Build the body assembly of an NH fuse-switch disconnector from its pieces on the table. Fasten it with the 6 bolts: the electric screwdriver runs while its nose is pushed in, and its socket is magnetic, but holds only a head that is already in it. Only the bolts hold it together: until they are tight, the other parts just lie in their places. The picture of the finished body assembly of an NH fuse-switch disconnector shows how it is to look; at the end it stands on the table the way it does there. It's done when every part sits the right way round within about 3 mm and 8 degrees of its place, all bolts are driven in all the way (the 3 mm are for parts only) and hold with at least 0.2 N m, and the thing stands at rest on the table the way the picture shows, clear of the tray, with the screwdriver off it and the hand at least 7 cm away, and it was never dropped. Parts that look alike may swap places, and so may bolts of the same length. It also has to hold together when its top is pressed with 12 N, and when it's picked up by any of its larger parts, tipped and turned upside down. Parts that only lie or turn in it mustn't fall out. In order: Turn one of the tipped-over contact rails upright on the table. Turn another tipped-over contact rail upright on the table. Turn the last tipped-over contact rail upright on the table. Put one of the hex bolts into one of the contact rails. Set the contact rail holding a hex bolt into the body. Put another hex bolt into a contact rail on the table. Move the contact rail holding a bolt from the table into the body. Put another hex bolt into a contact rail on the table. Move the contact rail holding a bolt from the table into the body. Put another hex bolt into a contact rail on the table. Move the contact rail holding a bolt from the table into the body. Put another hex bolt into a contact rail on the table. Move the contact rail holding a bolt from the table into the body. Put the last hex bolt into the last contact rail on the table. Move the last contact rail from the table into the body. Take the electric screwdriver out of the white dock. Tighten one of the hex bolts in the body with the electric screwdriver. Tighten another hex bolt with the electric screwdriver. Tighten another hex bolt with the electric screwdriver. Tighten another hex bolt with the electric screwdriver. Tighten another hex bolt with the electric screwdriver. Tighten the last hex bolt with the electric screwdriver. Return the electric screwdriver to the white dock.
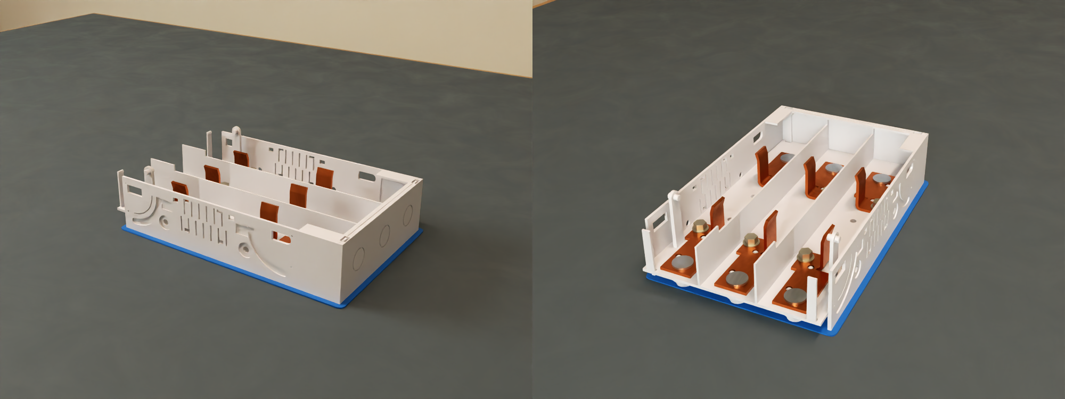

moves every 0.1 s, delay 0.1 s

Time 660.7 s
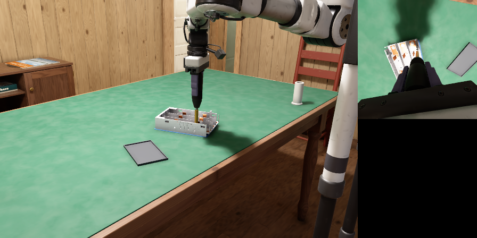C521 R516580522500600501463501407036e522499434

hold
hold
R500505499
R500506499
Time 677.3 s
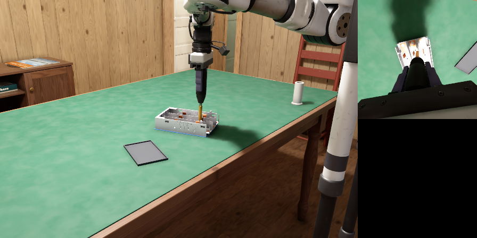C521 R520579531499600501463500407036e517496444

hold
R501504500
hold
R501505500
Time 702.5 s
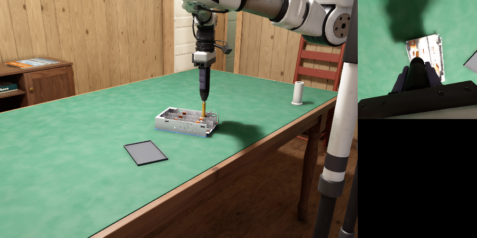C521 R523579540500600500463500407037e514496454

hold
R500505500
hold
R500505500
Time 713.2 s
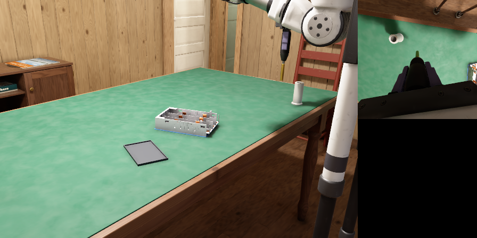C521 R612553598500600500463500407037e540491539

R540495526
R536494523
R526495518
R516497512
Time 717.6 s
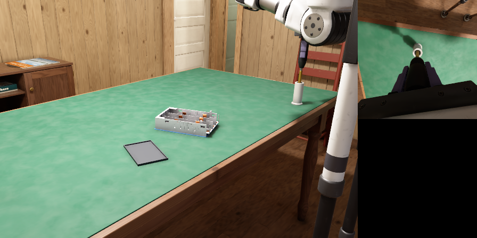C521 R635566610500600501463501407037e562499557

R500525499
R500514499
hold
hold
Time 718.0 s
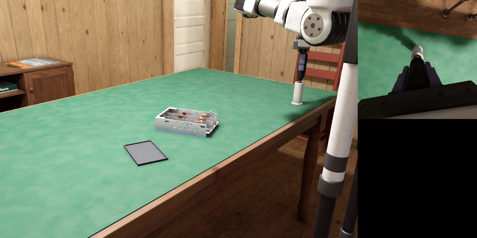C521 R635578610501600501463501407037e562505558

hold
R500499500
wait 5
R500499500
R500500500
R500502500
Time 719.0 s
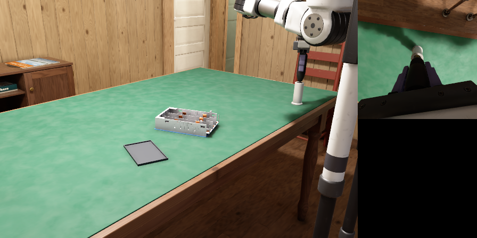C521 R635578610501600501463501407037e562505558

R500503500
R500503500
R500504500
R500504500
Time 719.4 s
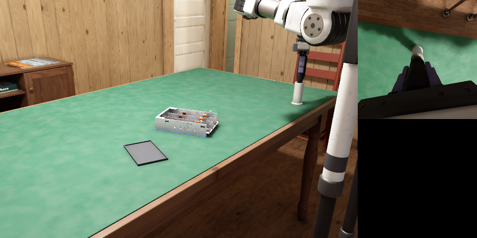C521 R635580610501600501463501407037e562506558

R500504500
hold
hold
hold
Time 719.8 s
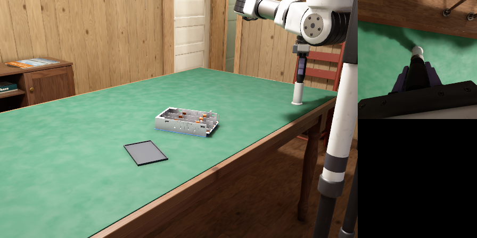C521 R635582610501600501463501407037e562507558

hold
hold
R500500499500500500519
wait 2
R500499500
hold
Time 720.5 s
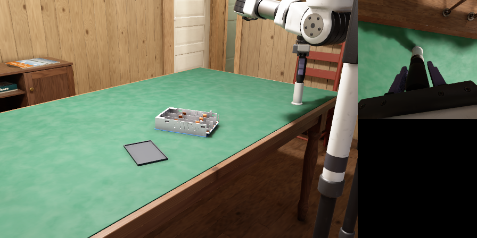C521 R635582610501600501463501407053e562507558

hold
R500499500
R500493500
R500484500500500500508
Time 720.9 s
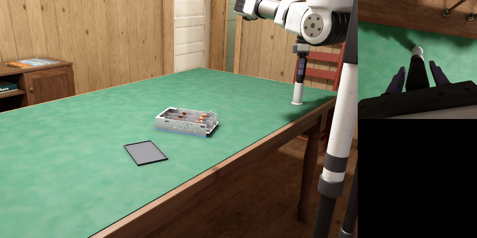C521 R635581610501600501463501407056e562507558

R500472500
R500462501500500500513
R500458500
R500461500
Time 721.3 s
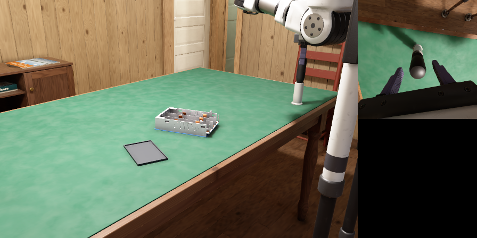C521 R635568610501600501463501407069e562502557

R499471500
R499482500
hold
R500498501500500500504
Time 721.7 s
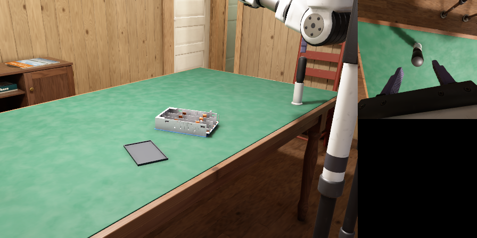C521 R635557610501600501463501407069e562495556

hold
hold
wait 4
R500500500500500500503
hold
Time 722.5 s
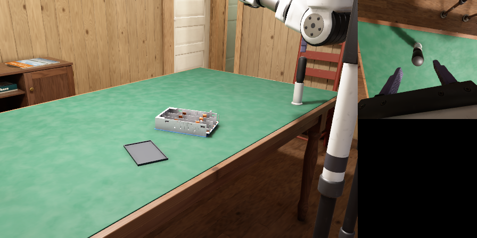C521 R635557610501600501463501407073e562495556

hold
R500500500500500500494
hold
hold
R500500500500500500504
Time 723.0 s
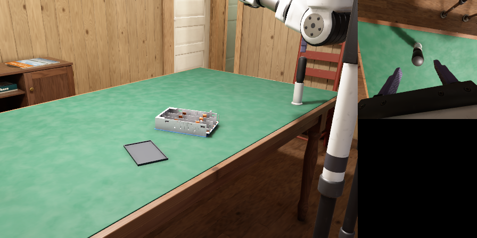C521 R635557610501600501463501407076e562495556

R500500500500500500514
hold
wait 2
R500500500500500500503
R500500500500500500489
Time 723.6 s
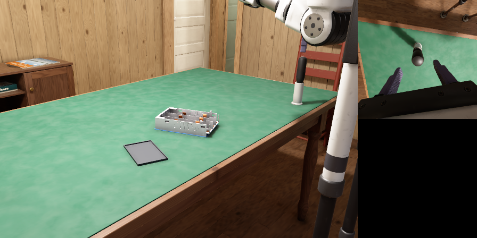C521 R635557610501600501463501407084e562495556

hold
hold
hold
hold
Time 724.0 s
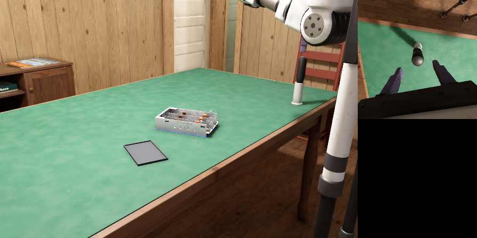C521 R635557610501600501463501407070e562495556

hold
hold
hold
hold
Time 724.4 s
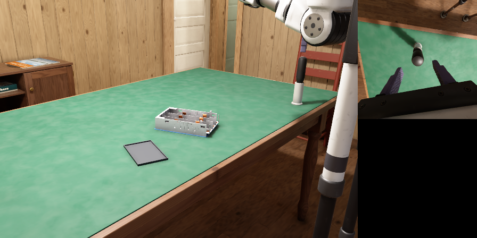C521 R635557610501600501463501407070e562495556

hold
hold
hold
hold
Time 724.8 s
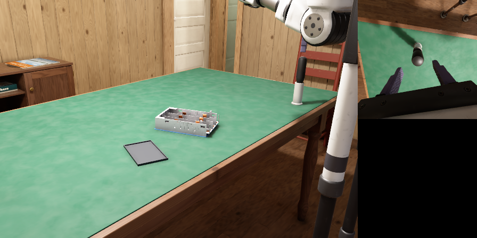C521 R635557610501600501463501407070e562495556

done
